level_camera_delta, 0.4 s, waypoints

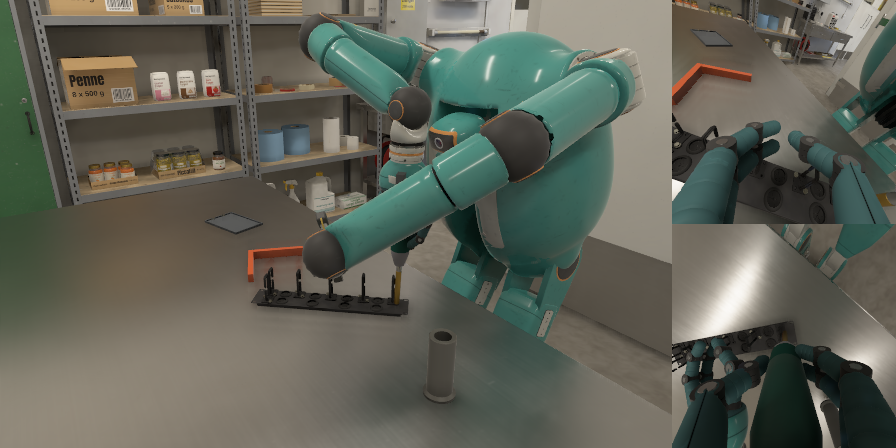R 113 349 833, -4 100 2, 95 4 -32, 27, tips 0 -23 146, 12 20 147, -12 23 146. L -2 413 868, 8 47 88, 97 -23 3, 8, tips 0 13 146, 12 -12 147, -12 -12 146. Base. Camera 1259, -1 36 93, 100 2 0

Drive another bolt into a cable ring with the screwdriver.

R500504498502500499486t500503499i500501500m500496499 L499505499500500500507t500500500i500500500m500485505 B500500500
